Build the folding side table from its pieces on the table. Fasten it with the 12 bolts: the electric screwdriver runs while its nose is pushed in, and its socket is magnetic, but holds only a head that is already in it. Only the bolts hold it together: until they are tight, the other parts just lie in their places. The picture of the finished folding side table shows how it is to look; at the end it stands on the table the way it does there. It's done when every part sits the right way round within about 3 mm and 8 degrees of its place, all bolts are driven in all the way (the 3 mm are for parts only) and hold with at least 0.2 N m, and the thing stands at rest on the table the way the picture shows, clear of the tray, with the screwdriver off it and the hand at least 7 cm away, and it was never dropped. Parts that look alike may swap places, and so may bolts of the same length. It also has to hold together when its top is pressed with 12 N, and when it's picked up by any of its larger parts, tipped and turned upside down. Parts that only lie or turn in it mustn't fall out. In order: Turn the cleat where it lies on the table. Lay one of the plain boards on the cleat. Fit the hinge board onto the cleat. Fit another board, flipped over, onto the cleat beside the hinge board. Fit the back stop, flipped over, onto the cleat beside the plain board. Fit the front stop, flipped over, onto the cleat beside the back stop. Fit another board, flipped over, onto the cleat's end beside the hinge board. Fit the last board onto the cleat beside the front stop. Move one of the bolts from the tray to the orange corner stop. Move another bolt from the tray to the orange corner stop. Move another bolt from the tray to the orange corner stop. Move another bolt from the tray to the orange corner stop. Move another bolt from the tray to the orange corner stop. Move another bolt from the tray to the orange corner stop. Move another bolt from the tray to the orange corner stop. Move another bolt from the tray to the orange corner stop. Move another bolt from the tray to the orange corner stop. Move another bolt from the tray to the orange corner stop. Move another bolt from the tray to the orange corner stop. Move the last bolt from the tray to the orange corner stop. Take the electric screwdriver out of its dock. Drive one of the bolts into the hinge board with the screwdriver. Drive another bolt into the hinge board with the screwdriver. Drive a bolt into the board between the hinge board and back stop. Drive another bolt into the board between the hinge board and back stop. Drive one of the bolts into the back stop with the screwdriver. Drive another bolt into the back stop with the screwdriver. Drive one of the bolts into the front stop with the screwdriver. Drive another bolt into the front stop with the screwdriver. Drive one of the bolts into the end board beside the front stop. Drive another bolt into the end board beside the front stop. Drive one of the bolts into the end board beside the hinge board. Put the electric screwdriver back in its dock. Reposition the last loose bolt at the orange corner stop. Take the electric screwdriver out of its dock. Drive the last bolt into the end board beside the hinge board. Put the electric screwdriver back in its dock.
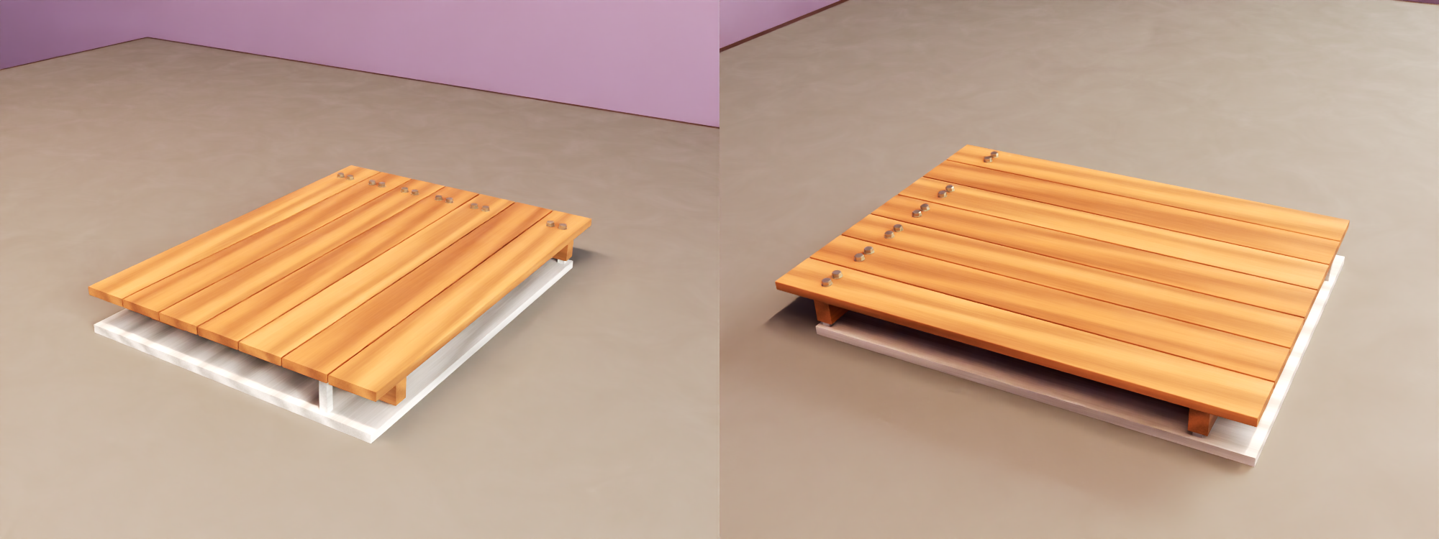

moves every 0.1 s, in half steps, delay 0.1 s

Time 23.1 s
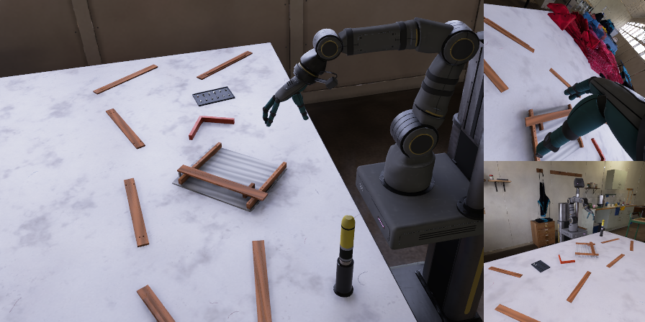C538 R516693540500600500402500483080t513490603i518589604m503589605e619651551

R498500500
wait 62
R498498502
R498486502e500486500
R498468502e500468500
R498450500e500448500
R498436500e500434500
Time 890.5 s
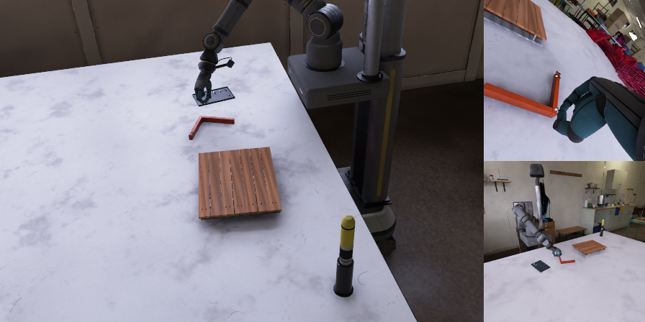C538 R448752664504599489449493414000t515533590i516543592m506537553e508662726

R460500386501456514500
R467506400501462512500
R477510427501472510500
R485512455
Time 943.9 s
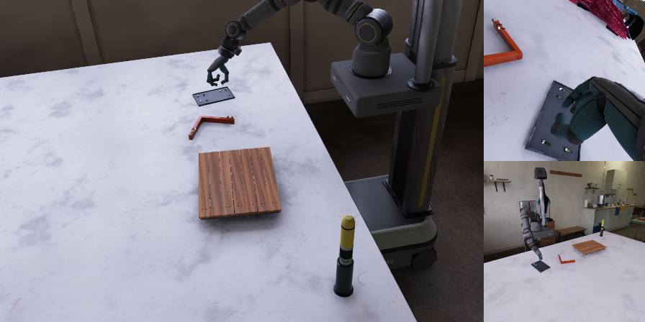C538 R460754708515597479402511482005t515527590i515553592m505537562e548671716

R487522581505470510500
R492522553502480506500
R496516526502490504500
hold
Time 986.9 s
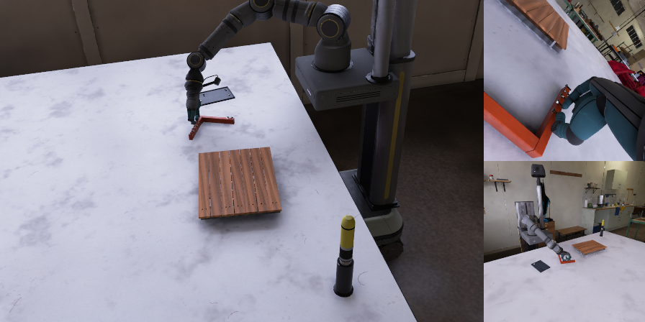C538 R441760652498599490477490403004t515528590i515552592m506537557e506679715

R507456548495512488500
R505468572493520482500m499499503
R500482592492528476500
R499492604490536475500m500500501
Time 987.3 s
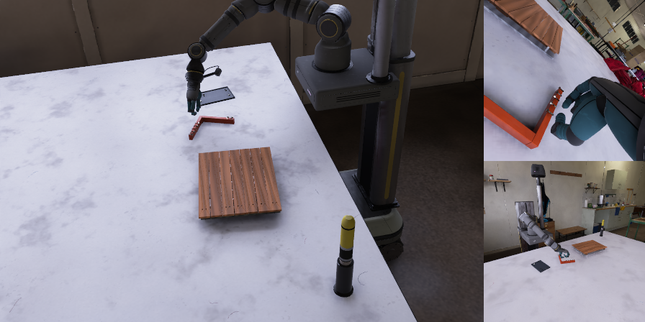C538 R442754659503599487470489405004t515527590i515552592m505537562e509675721

R498500612490542477500
R500502616491548481500
R502502618493554484500
R502500620495558488500
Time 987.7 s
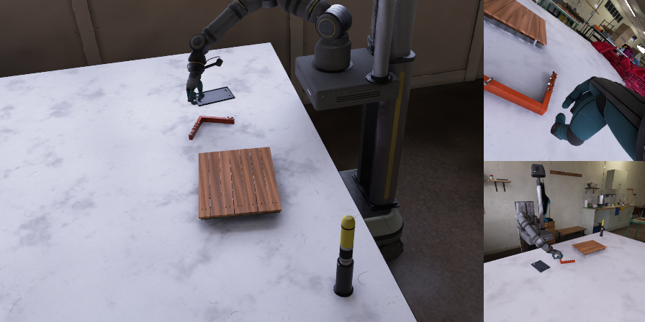C538 R442754675511598481448489415004t514527590i515552592m505537562e514673729

R502498620497562492500
R502498618498564496500
R504500614500566500500
R505504606500566504500
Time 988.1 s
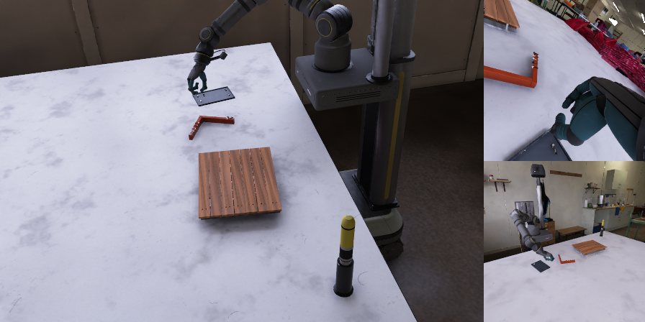C538 R442754693508597476423490437004t514527590i515552592m505537562e522668737

R504510594502560506500
R501516578502552506500
R500520554502536504500
R498520532502522502500
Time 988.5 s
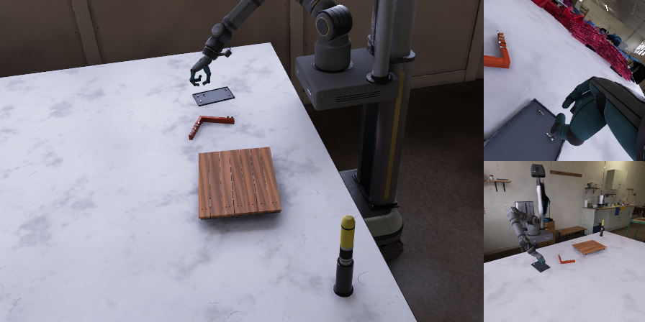C538 R443755707497597475408488464004t514527590i515552592m505537562e529666742

R499514516
hold
hold
hold
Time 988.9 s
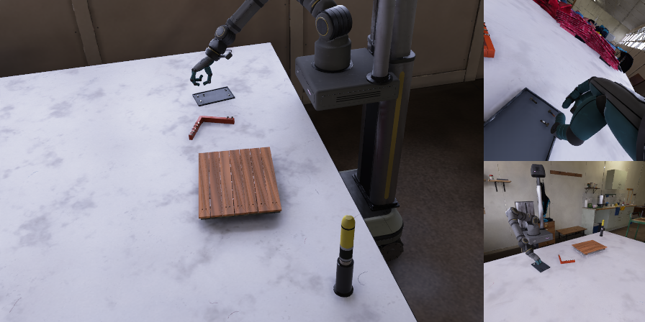C538 R442757711495597476405488470004t514527590i515552592m505537562e529667743

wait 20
R500502498500502500500
R502510496500504500500
R503520492500506500500
R507534485500508500500
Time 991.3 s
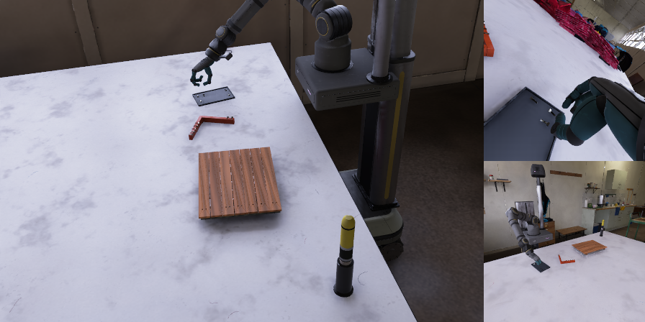C538 R443758710495597476405488471004t514527590i515552592m505537562e529667743

R509542483500510502500
R509544483
R505538490500506500500
R502530496
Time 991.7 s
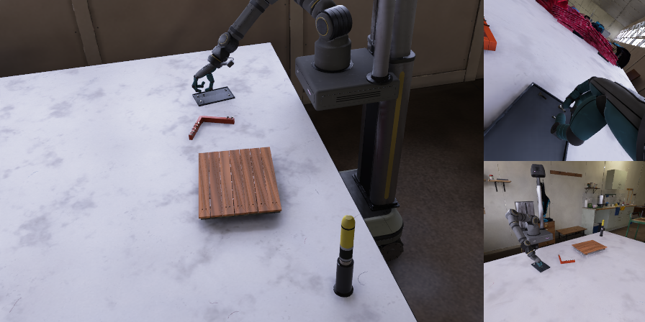C538 R444764708493597476404487475004t514527590i515552592m505537562e528671744

R500522498
hold
hold
hold
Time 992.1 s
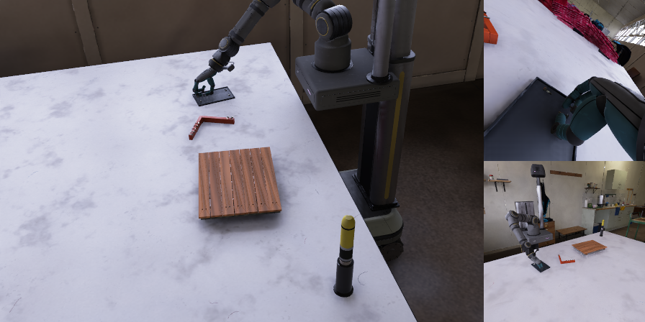C538 R444768708494597477404488476004t514527590i515552592m505537562e527674745

hold
hold
hold
hold
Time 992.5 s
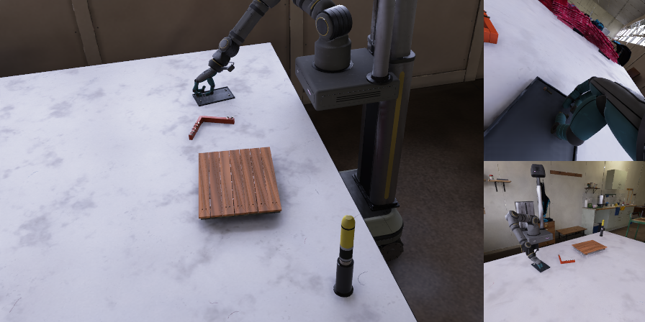C538 R444768708494597477404488476004t514527590i515552592m505537562e527674745

hold
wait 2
R500500500
R500502500
hold
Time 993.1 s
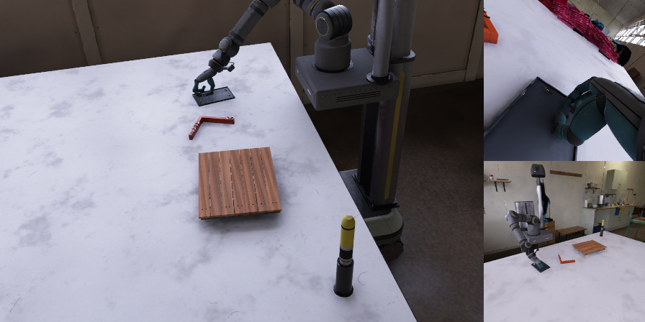C538 R444768708494597477404488476004t514527590i515552592m505537562e527674745

R500502500t500504501i500495500
hold
Ri501495500
Rt500503500i501495500
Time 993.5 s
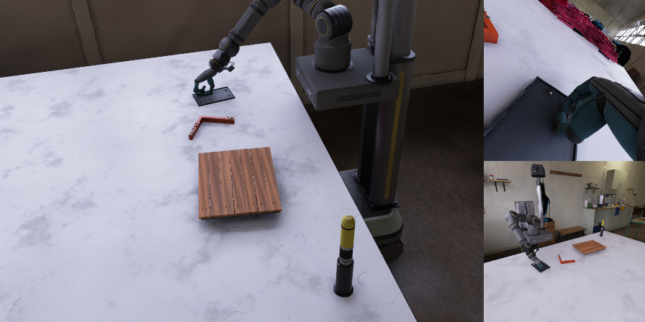C538 R444768708493597477404488476000t515530591i515548592m506537562e527674745

Rt500503500i501495500
Rt500503500
Rt500503500
Rt500500499i500499499
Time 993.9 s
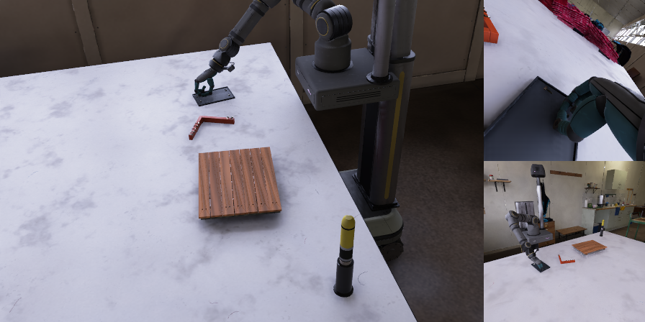C538 R444768708494597477404488476000t515533591i516544592m506537562e527674745

Rt500502498i500496497m500500499
Rt501503498i501495497m500500497
hold
Rm500500497
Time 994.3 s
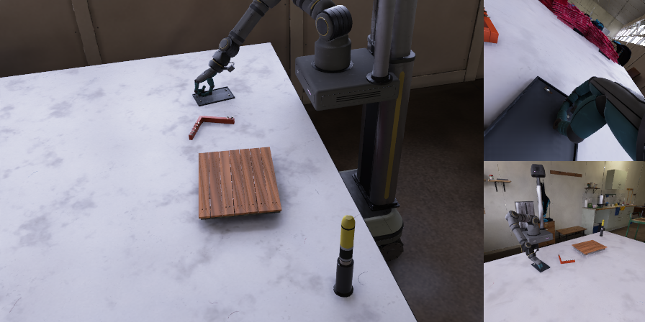C538 R444768708494597477404488476000t515533590i517543592m506537560e527674745

Rt500504498m500500497
hold
Rm500500497
hold
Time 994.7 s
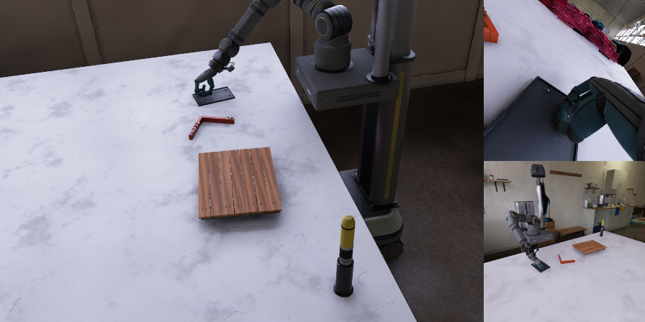C538 R444768708494597477404488476000t515533590i517543592m506537557e527674745

R500498500m500500498
R500492500m500500498
R502480500502500500500m500500498
R502464500m500501498
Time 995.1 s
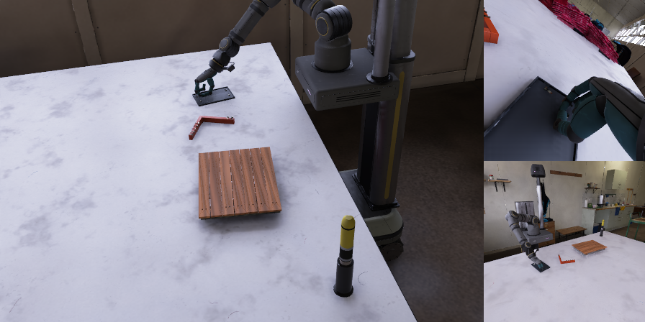C538 R444767707494597477404488476000t515533590i517543592m506537554e527673745

R500456500
R500454498t501504498
R498466498
R498478500
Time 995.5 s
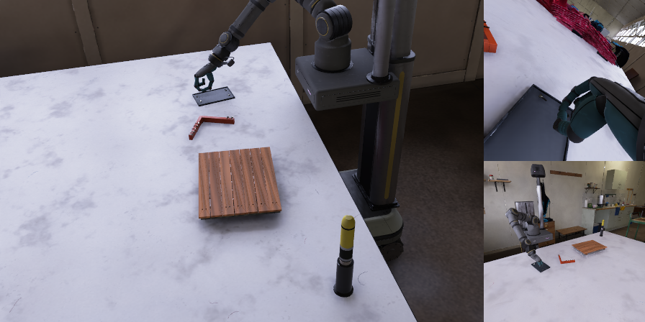C538 R444761707494597478404488476000t515533590i517543592m506538553e529668743

hold
hold
R500500500
hold
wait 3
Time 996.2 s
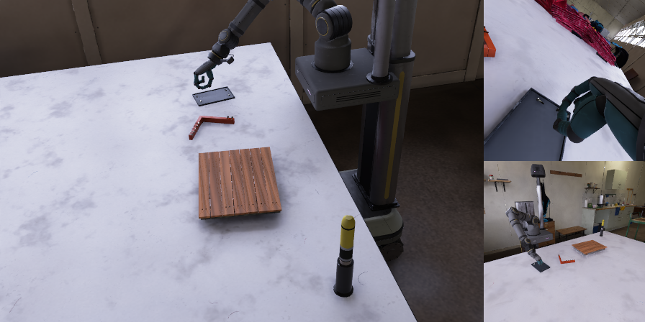C538 R444760707494597477404488476000t515533590i517543592m506538553e529667743

hold
R500498500
R500490500
R498480500
R498468500
R498462500
R500462500
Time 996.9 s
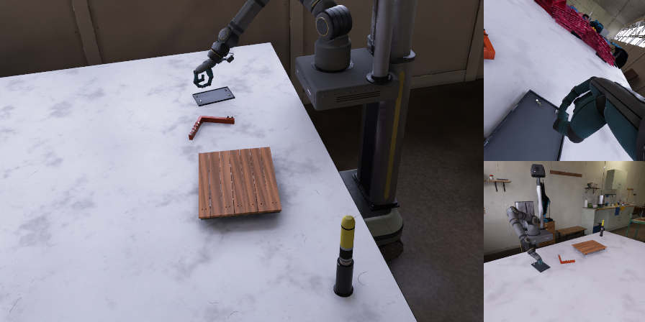C538 R444757708494597478404488476000t515533590i517543592m506538553e530664741

R502470500
R502480500
hold
hold
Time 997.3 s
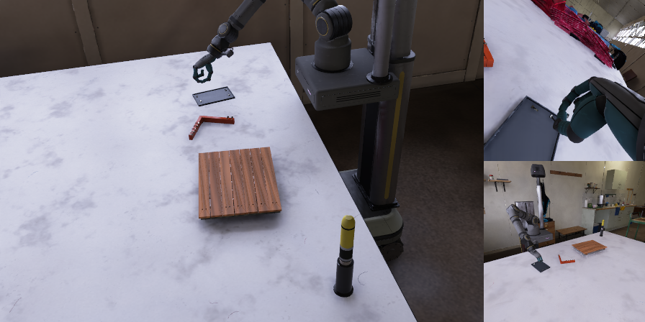C538 R444752708494597478404488476000t515533590i517543592m506538553e531661740

hold
Rt502504499
hold
hold
